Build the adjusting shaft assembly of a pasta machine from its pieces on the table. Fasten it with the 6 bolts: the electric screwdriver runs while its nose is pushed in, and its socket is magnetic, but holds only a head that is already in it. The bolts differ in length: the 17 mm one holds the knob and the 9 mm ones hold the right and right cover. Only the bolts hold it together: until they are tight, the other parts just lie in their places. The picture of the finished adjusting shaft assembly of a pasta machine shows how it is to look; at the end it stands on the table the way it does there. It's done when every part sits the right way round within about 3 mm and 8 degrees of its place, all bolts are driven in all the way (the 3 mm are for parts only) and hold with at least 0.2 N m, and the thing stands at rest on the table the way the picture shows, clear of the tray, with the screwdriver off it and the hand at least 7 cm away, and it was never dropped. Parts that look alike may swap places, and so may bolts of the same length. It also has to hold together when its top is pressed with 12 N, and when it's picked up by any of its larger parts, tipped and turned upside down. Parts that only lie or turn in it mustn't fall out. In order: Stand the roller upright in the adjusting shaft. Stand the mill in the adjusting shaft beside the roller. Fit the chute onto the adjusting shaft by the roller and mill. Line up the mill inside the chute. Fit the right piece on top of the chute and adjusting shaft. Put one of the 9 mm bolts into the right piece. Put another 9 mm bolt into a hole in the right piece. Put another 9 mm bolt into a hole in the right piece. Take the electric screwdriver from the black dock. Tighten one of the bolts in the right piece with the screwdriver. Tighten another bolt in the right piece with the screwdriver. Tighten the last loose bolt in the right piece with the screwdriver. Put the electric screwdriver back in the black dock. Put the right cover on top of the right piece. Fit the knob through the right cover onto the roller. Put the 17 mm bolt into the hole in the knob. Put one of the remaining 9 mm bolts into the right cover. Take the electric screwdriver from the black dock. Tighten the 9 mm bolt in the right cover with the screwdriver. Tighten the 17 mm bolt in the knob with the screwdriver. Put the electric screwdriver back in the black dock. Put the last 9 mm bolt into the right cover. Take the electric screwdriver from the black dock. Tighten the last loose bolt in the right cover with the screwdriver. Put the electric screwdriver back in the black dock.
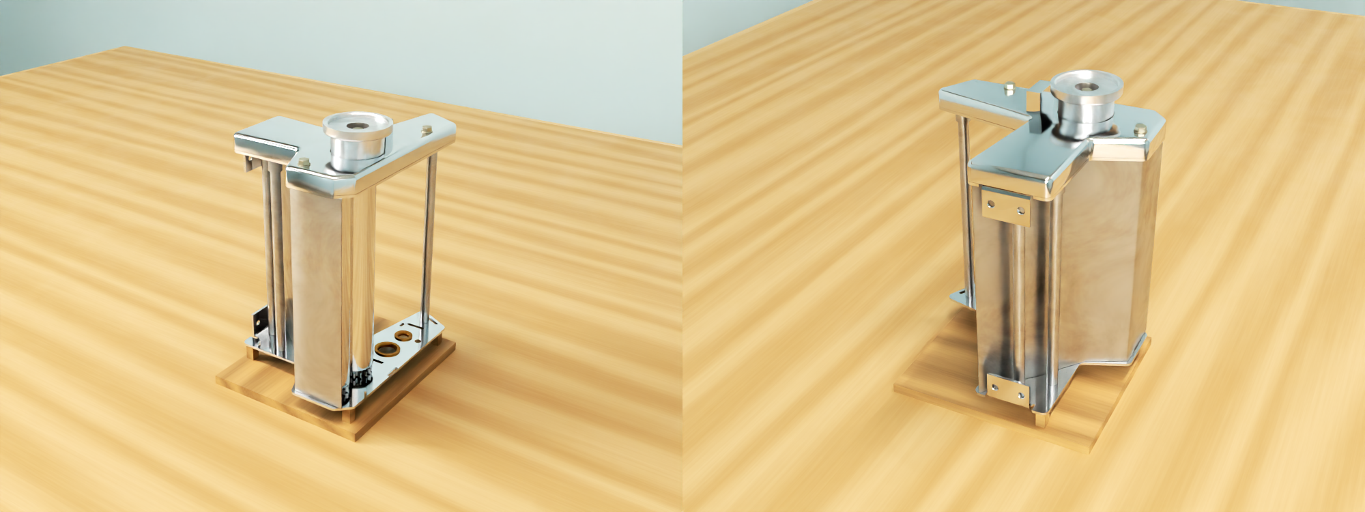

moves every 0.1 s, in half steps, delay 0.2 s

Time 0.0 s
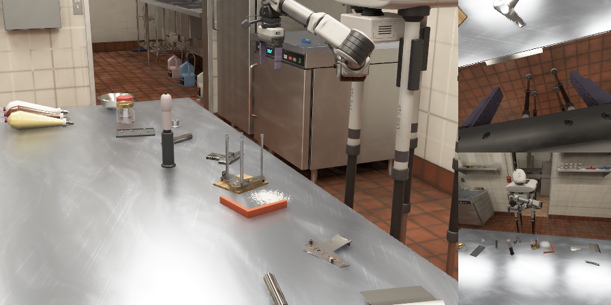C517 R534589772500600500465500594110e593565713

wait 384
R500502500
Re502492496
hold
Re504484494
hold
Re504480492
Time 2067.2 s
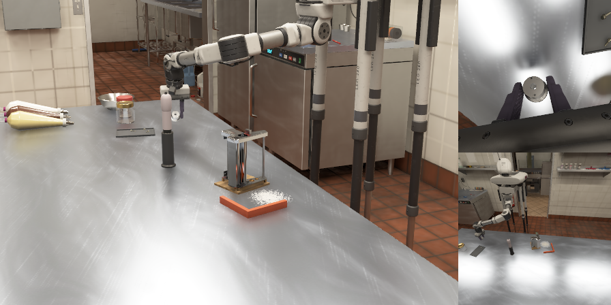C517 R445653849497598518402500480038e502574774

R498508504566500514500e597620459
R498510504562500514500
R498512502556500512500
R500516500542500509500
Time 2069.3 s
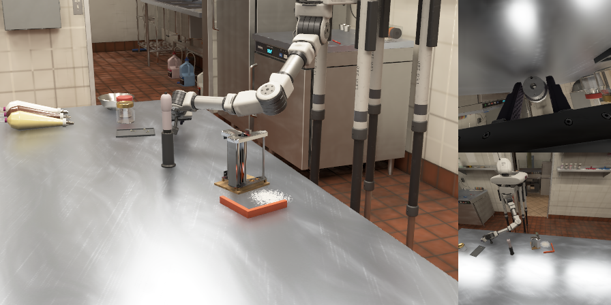C517 R444658850484556581402500481038e535615763

R500506500
R500506500
R500500500
hold
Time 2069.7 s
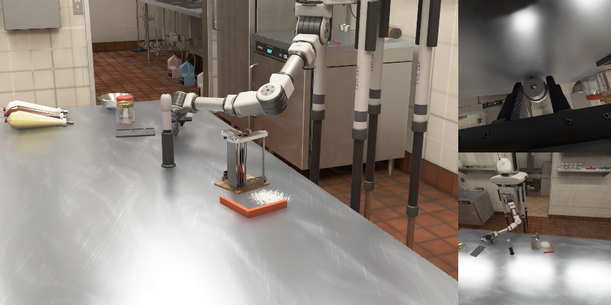C517 R445660850484556581402501481038e535616764

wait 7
R500500500500500500514
R500500500500500500504
hold
R500498500494500498500
R500498500486500496500
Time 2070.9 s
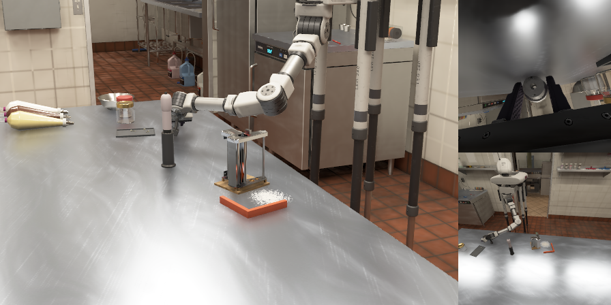C517 R445660850484556581402501481038e535616764

R500498500480500497500
R500498502476500497500
R500498502474500495500
R498498500474500495500
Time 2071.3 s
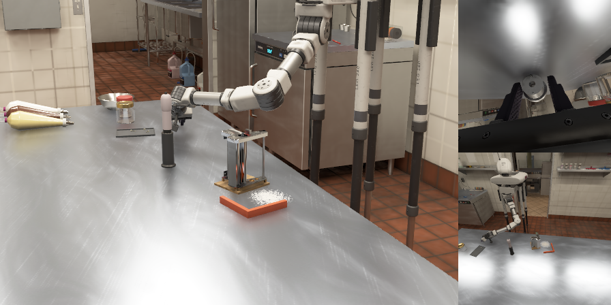C517 R445659850486565574402500481042e532611762

R498498500472500495500
R500498500470500493500
R502498502468502493500
R500500504466502493500
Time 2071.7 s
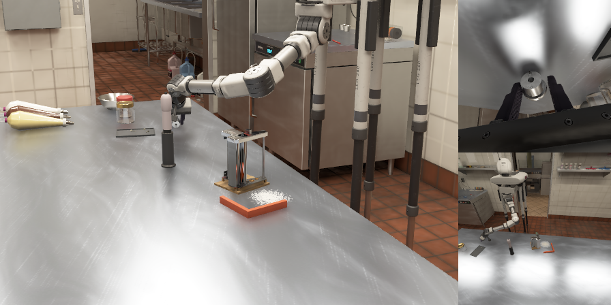C517 R444659850488580559402500480042e524600761

R498500504464500493500
R500500502464500493500
R500500502464500493500
R500500502464500493500
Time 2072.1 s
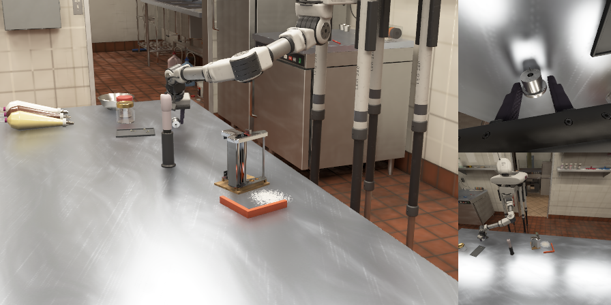C517 R445659851493593537402501481042e512587766

R500500502462500491500
R498502502462500491500
R498502504462502493500
R500504502464502493500
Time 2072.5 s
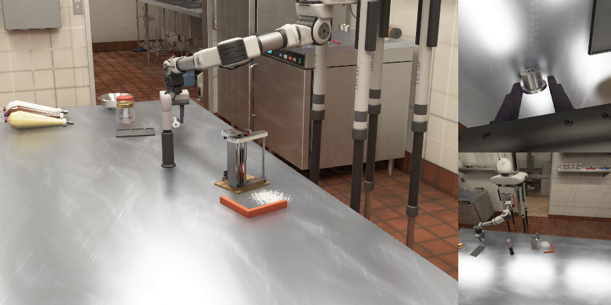C517 R444659851499599511402501481042e502577776

R502502500464500493500
R502502498464500493500
R500500498464500493500
R500500498466500493500
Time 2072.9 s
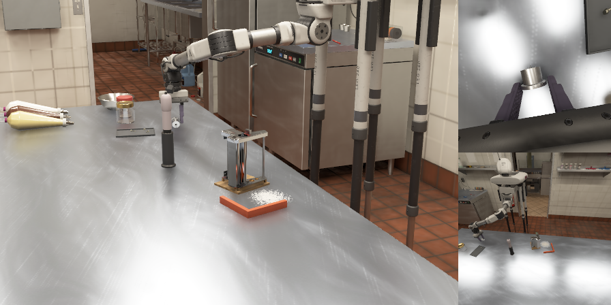C517 R445659852504599483402501481042e493572790

R500500500468502493500
R500498498468502493500
R500498498470500495500
R500500500472500495500
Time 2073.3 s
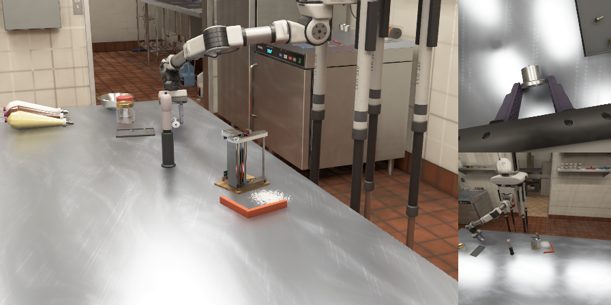C517 R444659851509591459402502481042e488571806

R502500500474500495500
R502500498476500495500
R500500498478500497500
R500500498482500497500
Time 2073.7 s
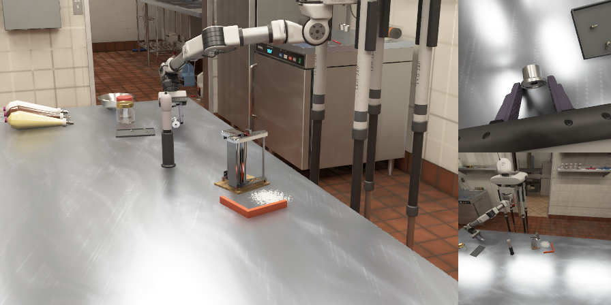C517 R445659851513580442402502481042e486572819

R500500500490502498500
hold
hold
hold
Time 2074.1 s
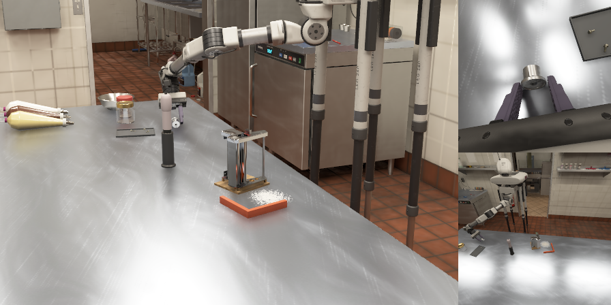C517 R445659851514573433402501481042e486575827

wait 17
R500500500500500500460
R500500500500500500460
R500500500500500500460
hold
R500500500500500500490
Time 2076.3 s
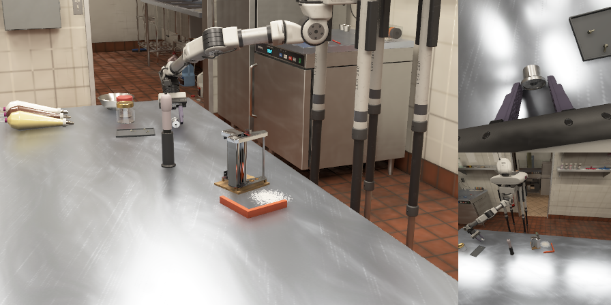C517 R445659851514573434402501481041e486575826

R500500500500500500490
R500500500500500500490
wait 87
R502494498
R506478496500498500500
R516464485500496502500
R535462465502492506500
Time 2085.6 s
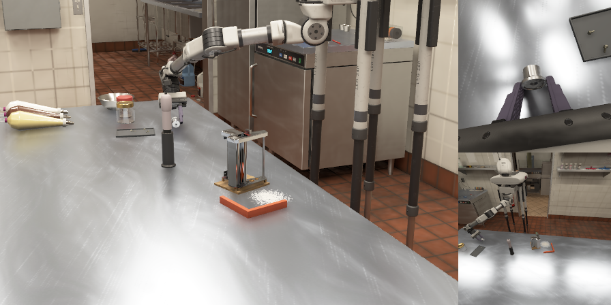C517 R445658851514573434402501481038e486574826

R552466444504488510500
R566470432504484514500
R572472428505480516500e526464387
R574474426507478518500
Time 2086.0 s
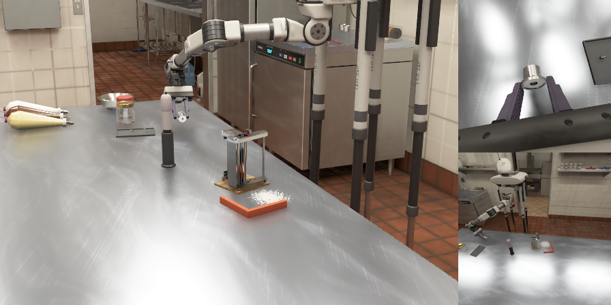C517 R453651842513576436403496475038e486566813

R572476424507476518500
R568474424507474520500
R566478424509472522500
R561478420509472524500
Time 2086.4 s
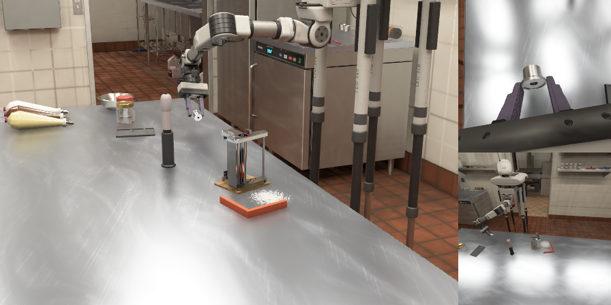C517 R469645826512581442410484459038e494558789

R555476414509470526500e581464397
R549474410509470526500
R545476406509468526500
R541478405509468528500
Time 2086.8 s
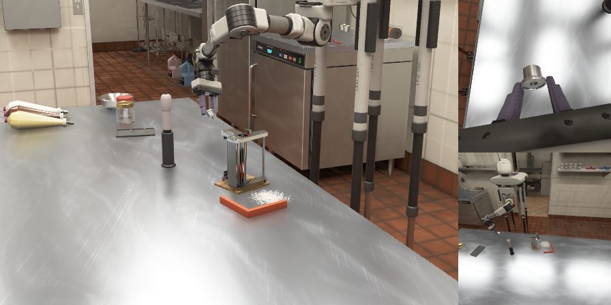C517 R481640808508586450425472440038e509550767

R537474403509468528500
R537474405509468528500
R537474405509468530500
R535476403509468530500
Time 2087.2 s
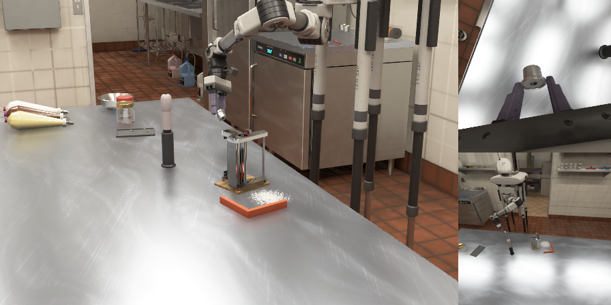C517 R490635787501590457448464422038e534541749

R535478403509468530500e651494471
R535476405509468530500e661526475
R537474405509466530500e662538487
R537476405509466528500
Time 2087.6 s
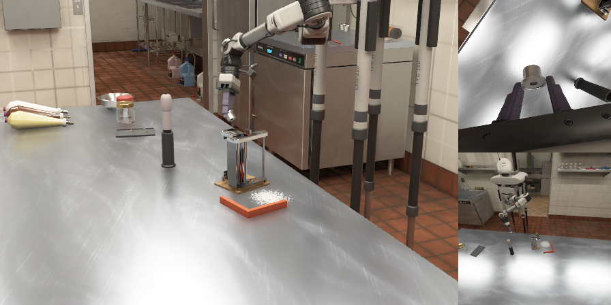C517 R498630767490592463477461411038e565537740

R537478407509468528500
R533478405509470528500
R531476401509470528500
R527474399509470528500
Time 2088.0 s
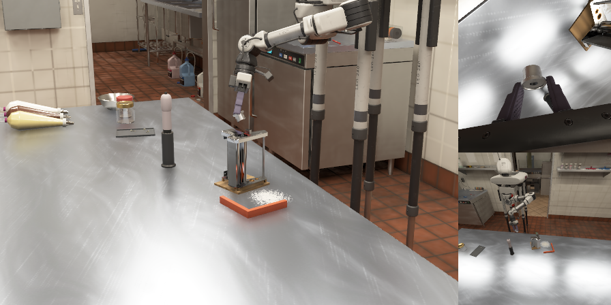C517 R506624747479591466508466406038e597543740

R523474397507472526500
R519472395507472526500
R515472393507474524500
R508472392507476522500
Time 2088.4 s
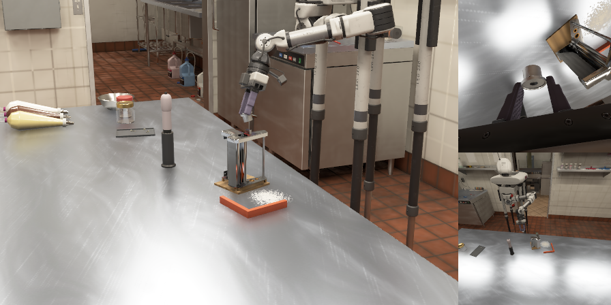C517 R511619724469588466534477409038e617548747

R504476392507476520500
R503476394505478520500
R503478398505480518500
R503478404505484516500
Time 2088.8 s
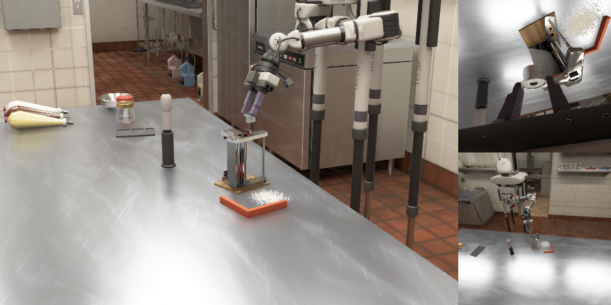C517 R513613701461585464553489416038e622553749

R501482416502486512500
R500496440500490508500
R501506464500496504500
R501504484
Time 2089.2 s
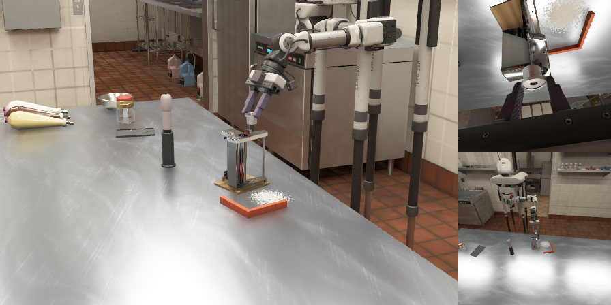C517 R514609682456582462563498423038e620557747

hold
hold
hold
hold
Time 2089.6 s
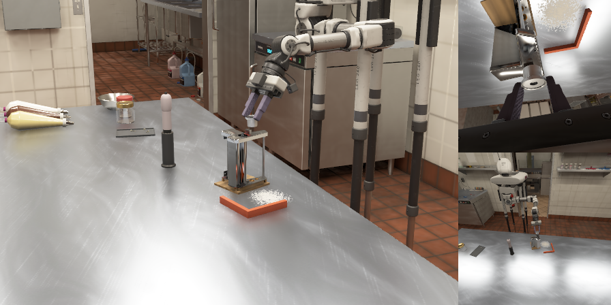C517 R514610678456581462564498423038e618559746

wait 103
R496502496
R488504490
R484506487
R481506485
R481504485500500502500
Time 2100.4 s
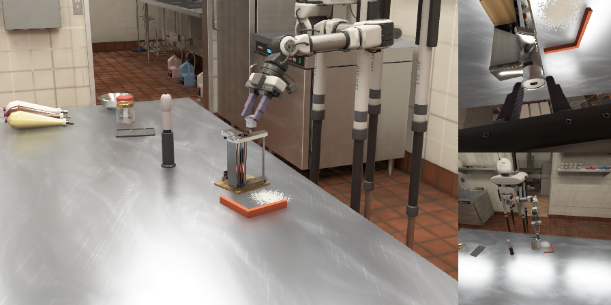C517 R512611677456581462564498423038e616559745

R481504485
R486506486
R490512490
R494510494
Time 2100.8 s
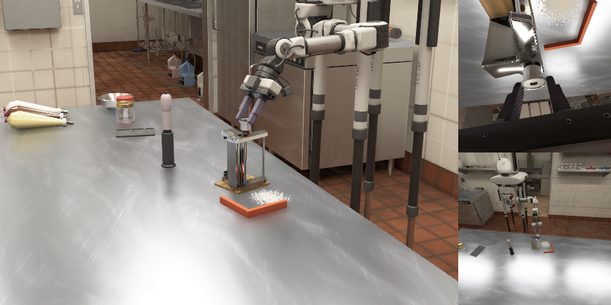C517 R509612674455581462564499423038e613561743

hold
R500500500
hold
hold
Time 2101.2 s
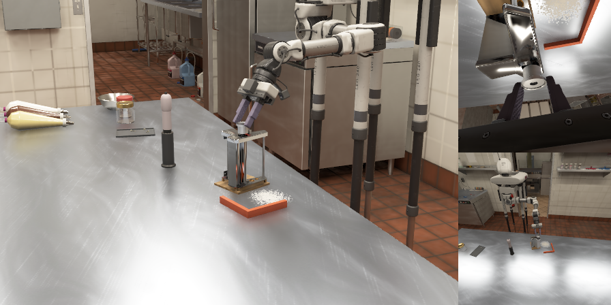C517 R507614673455581462564499423038e611562742

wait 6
R500502500
R500506500
R500508500
R500508500
R500510500
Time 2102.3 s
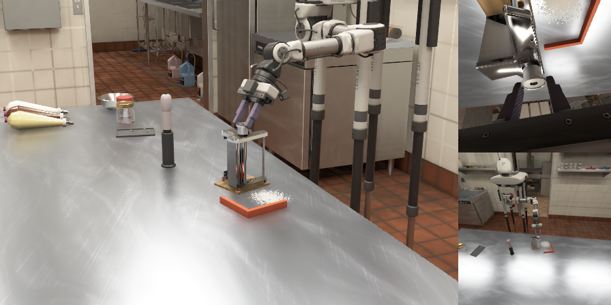C517 R507614673455581462564499423038e611562742

R498510500
R498510500
R500500500
hold
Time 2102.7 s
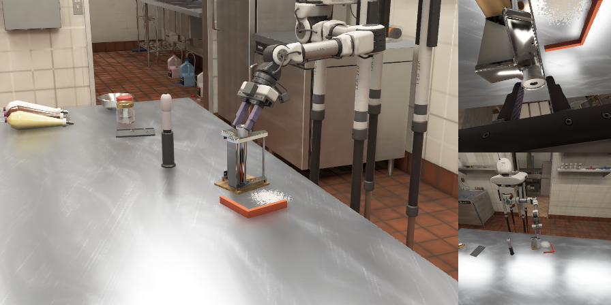C517 R507616673455581462564499423038e611563742

hold
hold
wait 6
R498502500500502494500
R496504500501502484500
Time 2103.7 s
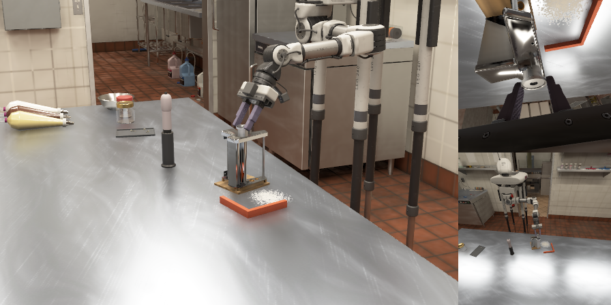C517 R507616673455581462564499423038e611563742

R496508500506500486500
R500510498514500502500
R504508498513500518500
R504506500501498526500
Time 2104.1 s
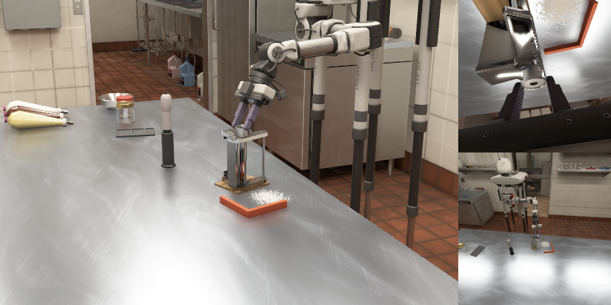C517 R506616673461585463563495422038e607560741

R504504502489498520500
R502504504478500507500
R498504506478500491500
R496506504487500478500
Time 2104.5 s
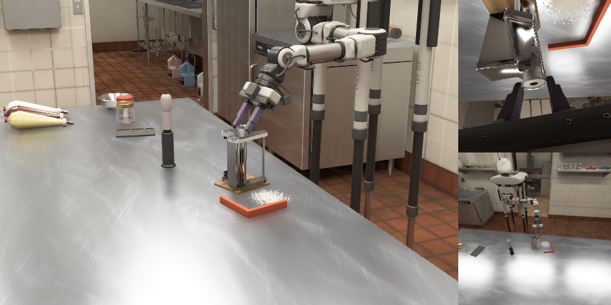C517 R507616673449578464563505423038e613566743

R494506500501500476500
R496508498517498481500
R498508496526498493500
R502508496522500511500
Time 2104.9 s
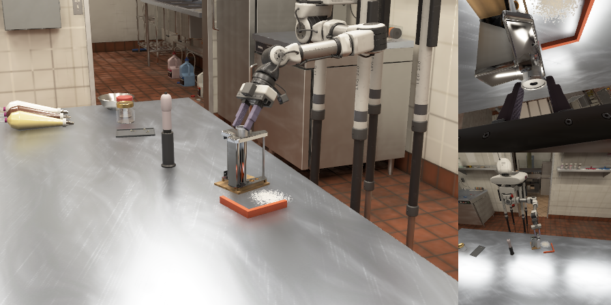C517 R507616673458580457563491423038e610561742

R504508498511500522500
R506506500495500524500
R504506502484498515500
R500504502478498499500
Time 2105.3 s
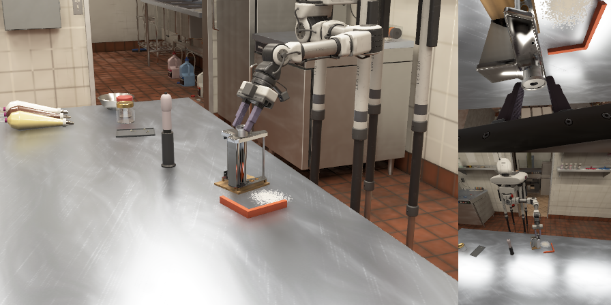C517 R507616673454583468563505423038e609564742

R498504502484500487500
R494506500495500480500
R494506498507500482500
R496508498514500492500
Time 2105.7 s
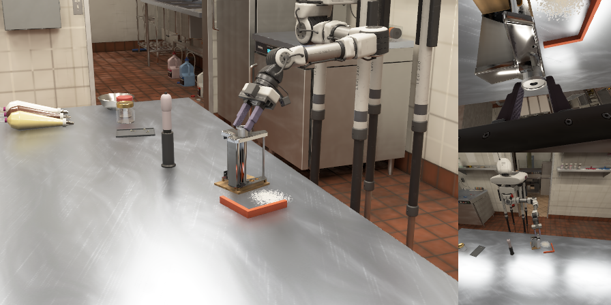C517 R507616673453577457563496423038e613564743

R498508498514500504500
R502508500508500510500
R502506500502500510500
R502506502496500506500
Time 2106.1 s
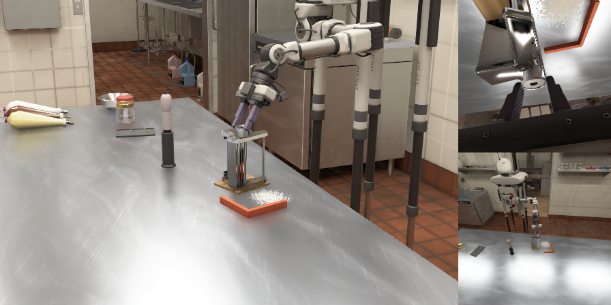C517 R507616673458583463563498423038e609562741

R500500500494500502500
R500500500496500498500
R498502500
R498502500500500498500
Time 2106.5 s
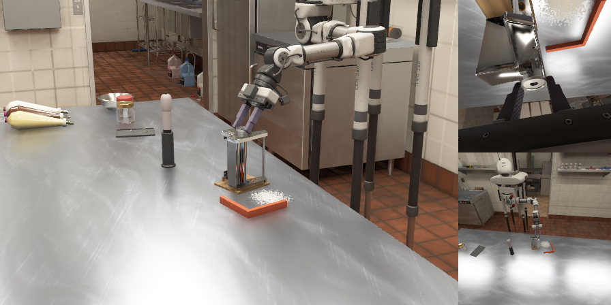C517 R507617673454580462563500423038e611564742

hold
hold
hold
Re502516500
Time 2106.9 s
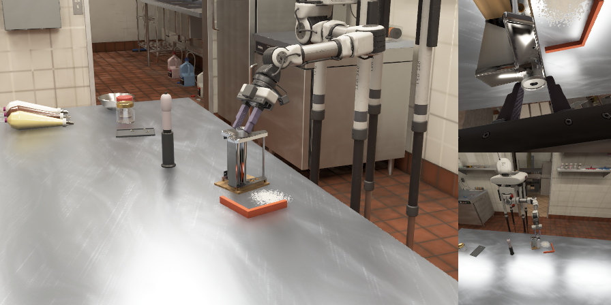C517 R507618673456581462563498423038e610563742

hold
R500500500
hold
R500502498502500504500
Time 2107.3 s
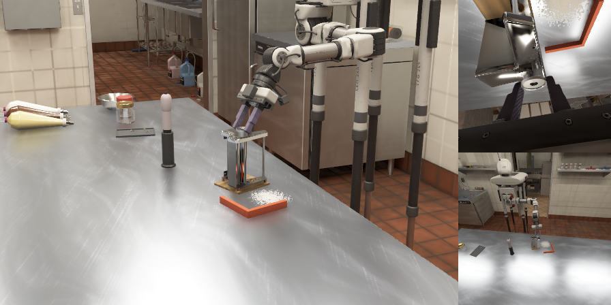C517 R507618673456581462563498423038e610565742

R502504498504500506500
R500504498500500506500
R500506500494500502500
R498506502492500496500
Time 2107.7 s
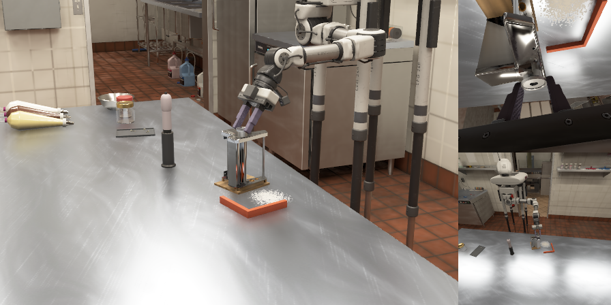C517 R507618673453580463563501422038e611566742

R498502502494500492500
R500502502500500492500
R500504500506500492500
R500506498508500498500
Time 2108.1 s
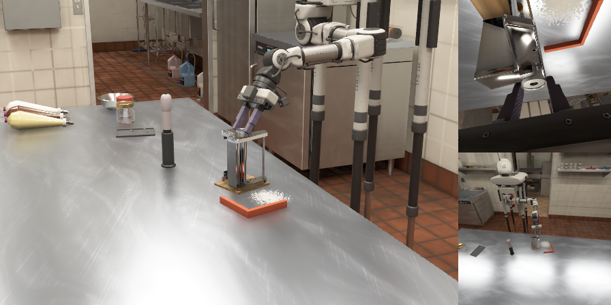C517 R507618673455580459564496423038e611566742

R502506498506500504500
R502506498502500506500
R500504498500500504500
R500504500498500502500
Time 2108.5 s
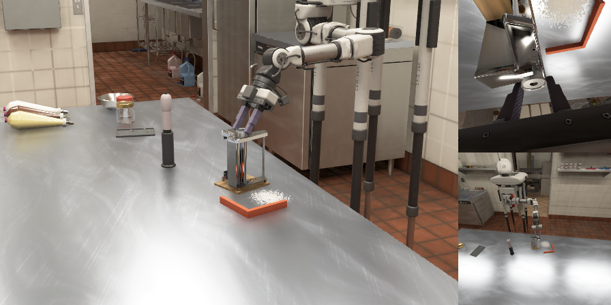C517 R507618673455581463563500423038e610566742

R498504500496500500500
hold
R500504500500500498500
hold
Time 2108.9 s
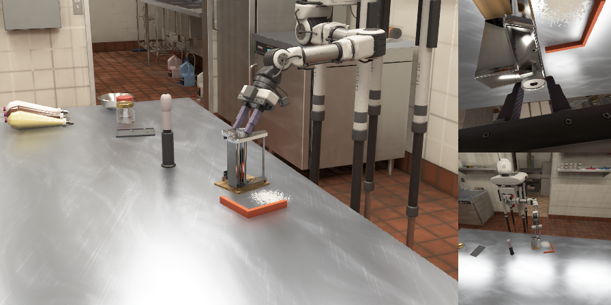C517 R507618673455580461563498423038e611566742

hold
R500504500502500500500
hold
hold
hold
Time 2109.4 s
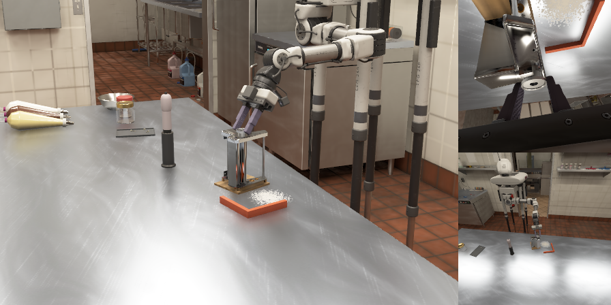C517 R507618673455581462563498422038e611566742

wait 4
R500504500500498500500
R500502500500494500500
R500502500500492500500
R500504500502492500500
R500502500502492500500
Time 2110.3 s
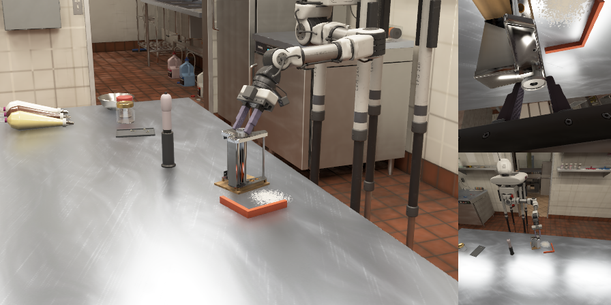C517 R507618673456581461565498424038e611566742

R500502500502492500500
R500500500500502500500
hold
hold
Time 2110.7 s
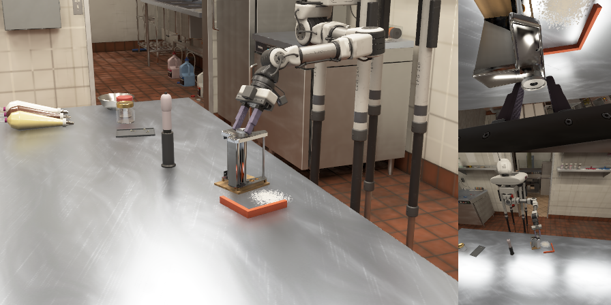C517 R507618673458581458569498427038e610565742

hold
hold
hold
hold
hold
hold
R500502500
R500504500
R500506500
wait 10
R500506500500500500514
R500506500500500500508
hold
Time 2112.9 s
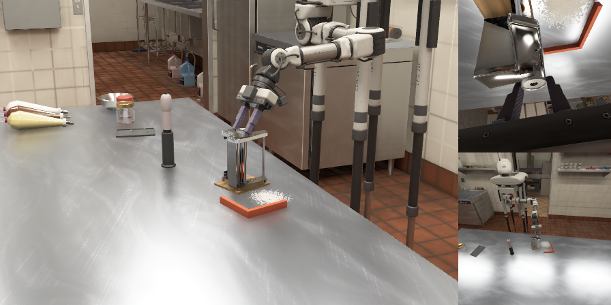C517 R507618673457580459567498426038e610565742

hold
hold
hold
hold
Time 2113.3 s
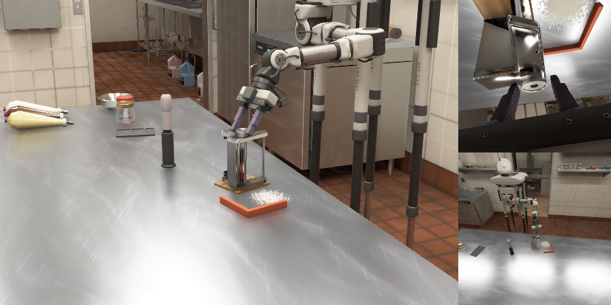C517 R507619673457580459567498426046e610566742

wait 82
R506490508
R513478522
R510480548502502498500
R498492574502504496503
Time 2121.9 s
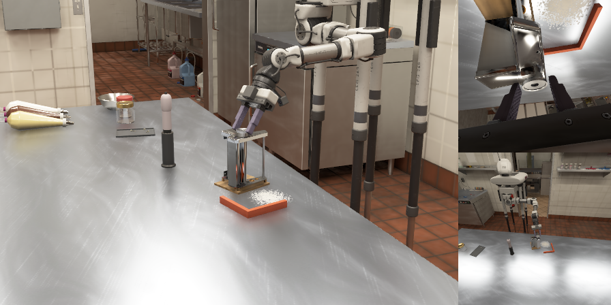C517 R508618674457581459567498426046e611565742

R489506590502506494500
R483514599502508494500
R483518603504510494500
R483520603504512492496
